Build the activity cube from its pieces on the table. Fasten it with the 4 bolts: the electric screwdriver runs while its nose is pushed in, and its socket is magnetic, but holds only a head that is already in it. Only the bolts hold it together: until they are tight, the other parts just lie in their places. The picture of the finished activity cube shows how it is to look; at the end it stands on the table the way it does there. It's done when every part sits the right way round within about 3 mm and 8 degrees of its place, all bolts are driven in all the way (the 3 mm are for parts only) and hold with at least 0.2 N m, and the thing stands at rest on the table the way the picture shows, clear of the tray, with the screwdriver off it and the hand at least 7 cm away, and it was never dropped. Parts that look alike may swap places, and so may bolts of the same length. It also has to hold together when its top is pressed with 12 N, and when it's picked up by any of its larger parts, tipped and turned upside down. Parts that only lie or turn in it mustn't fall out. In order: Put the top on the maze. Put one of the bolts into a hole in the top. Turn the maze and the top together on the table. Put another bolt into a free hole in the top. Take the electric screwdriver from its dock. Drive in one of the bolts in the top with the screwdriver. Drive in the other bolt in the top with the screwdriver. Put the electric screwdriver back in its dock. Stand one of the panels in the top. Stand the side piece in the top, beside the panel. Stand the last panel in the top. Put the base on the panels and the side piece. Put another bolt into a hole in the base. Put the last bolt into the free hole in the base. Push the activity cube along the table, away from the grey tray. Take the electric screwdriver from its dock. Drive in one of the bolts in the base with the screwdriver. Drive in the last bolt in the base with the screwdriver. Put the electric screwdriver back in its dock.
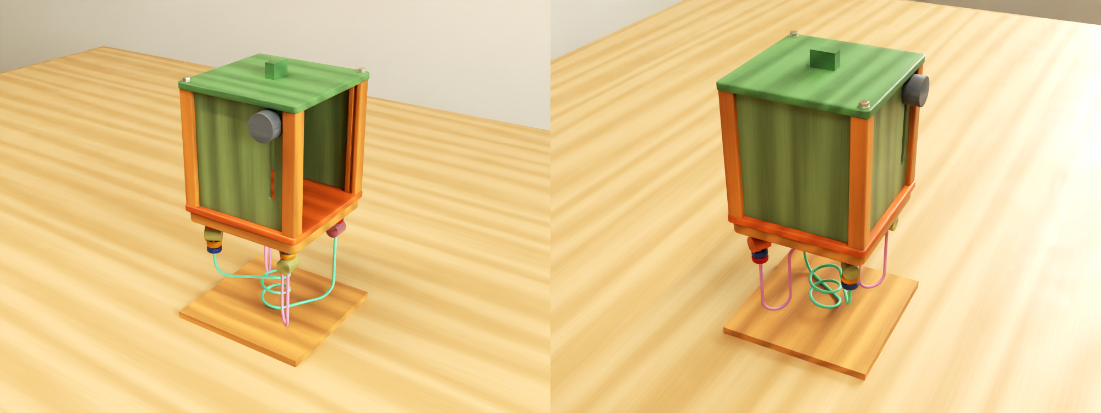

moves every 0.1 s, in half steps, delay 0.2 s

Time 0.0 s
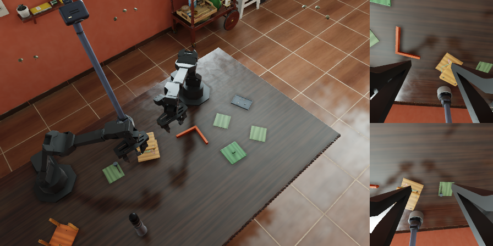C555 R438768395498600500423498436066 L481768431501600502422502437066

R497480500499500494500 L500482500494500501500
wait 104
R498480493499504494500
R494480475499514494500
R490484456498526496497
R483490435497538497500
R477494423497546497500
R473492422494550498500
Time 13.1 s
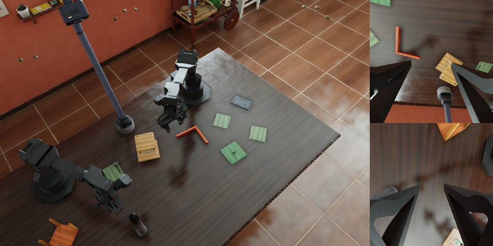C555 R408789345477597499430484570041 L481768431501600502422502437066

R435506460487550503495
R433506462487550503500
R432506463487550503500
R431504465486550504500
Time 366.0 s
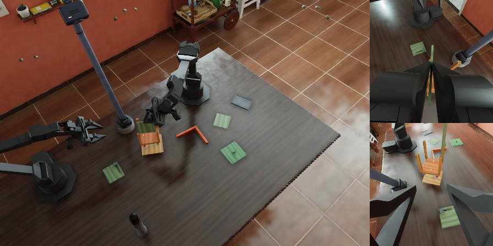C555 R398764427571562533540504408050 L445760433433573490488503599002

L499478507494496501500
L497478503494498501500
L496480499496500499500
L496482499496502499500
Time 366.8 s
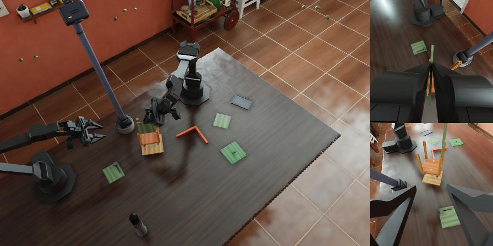C555 R398764427571562533540504408050 L445760433434574489487503599002

hold
hold
hold
hold
hold
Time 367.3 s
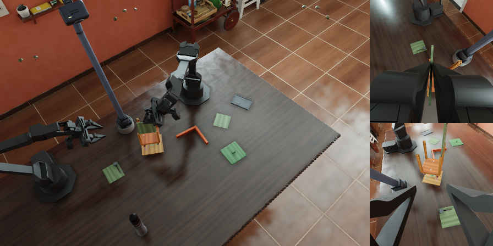C555 R398764427571562533540504408050 L445761433435575490488503599002

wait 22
R501486498
hold
L497484500496502502500
L496490502499500502500
L495496503500500500500
L495500503
L495500503
L493502502500500500500
L492500504498500499500
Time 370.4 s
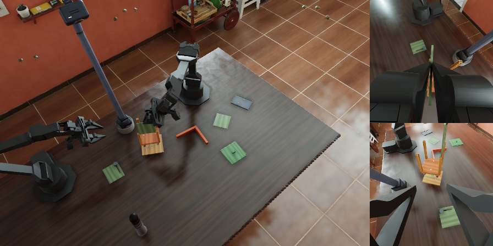C555 R398764427571562533540504408050 L445762433435575490488502599002

L492502504
L490502502498500499500
L492504501498500499500
L492506501
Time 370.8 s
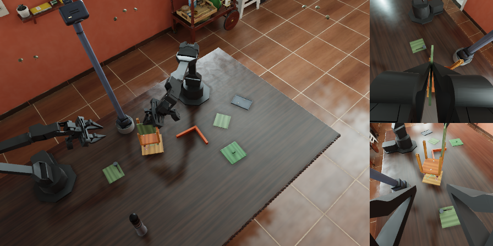C555 R398764427571562533540504408050 L445763433436576491488502599002

L492510501
L492512501
L493518502
L493522502
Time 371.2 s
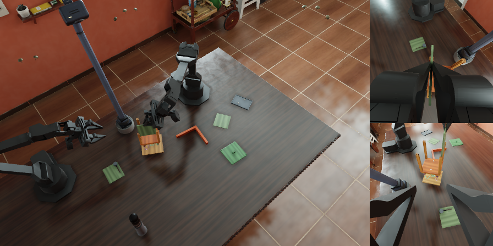C555 R398764427571562533540504408050 L445766433437577491487502599002

L493524502
L493524502
L493524502
L493524502
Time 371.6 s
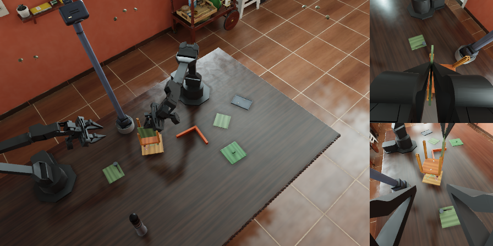C555 R398764427571562533540504408050 L444771433437577491488502599002

L493524502
L493524502
L492524501
L492520501
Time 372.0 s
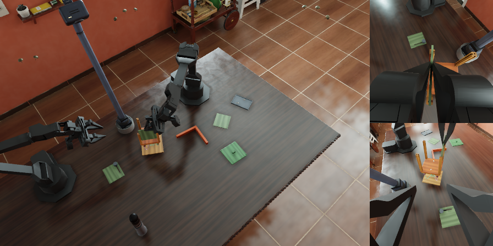C555 R398764427571562533540504408050 L444777433437577491488502599002

L492516501
L494510501
L494506501
L494504501
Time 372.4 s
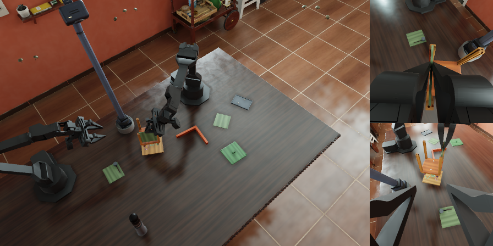C555 R398764427571562533540504408050 L444781433437577491488502599002

L494500501
L494498501
hold
L494494501
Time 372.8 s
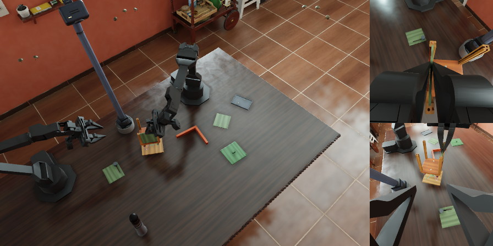C555 R398764427571562533540504408050 L444783433437577491488502599002

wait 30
L496494502497502500515
L496494502497502500509
hold
hold
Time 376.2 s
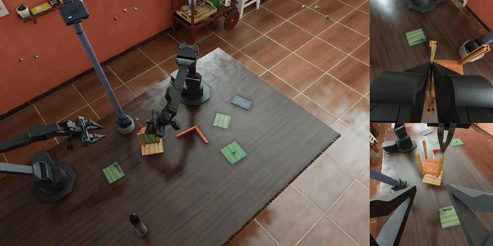C555 R398764427571562533540504408050 L444783433437577491487502599006

hold
hold
hold
hold
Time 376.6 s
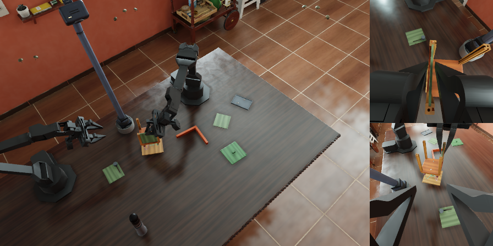C555 R398764427571562533540504408050 L444783433437577491488502599011

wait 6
L497488500
L507470498493500502500
L519448495490498502500
L532428495
L542410495
L537410499
L526420503
L512436504
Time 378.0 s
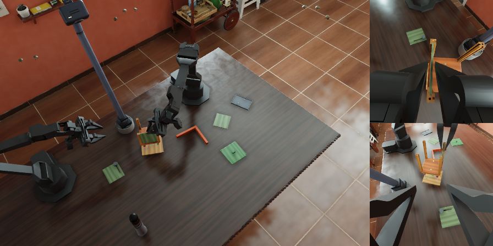C555 R398764427571562533540504408050 L448779433437577491488502599011

hold
hold
hold
hold
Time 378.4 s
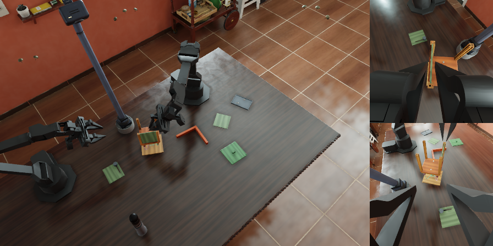C555 R398764427571562533540504408050 L450774434437577490487502599011

hold
hold
hold
hold
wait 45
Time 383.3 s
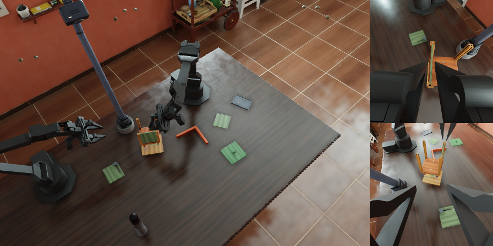C555 R398764426571562533540504408050 L450774434437577490487503599011

hold
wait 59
L500468500493500502504
R500474497502500494500 L490474502490506500500
R498458493502500491500 L479482506487516494500
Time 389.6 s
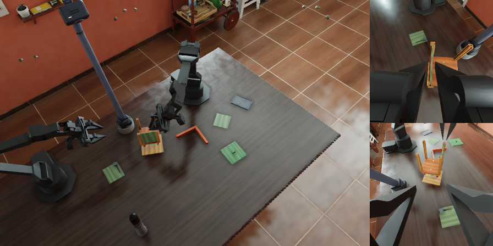C555 R398764426571562533540504408050 L451773434437577490487503599013

R488442490 L468480508479528488500
R477426487 L460476509474536484503
R469418485503500493500 L462470506471540482500
R464418481 L468466502471540479503
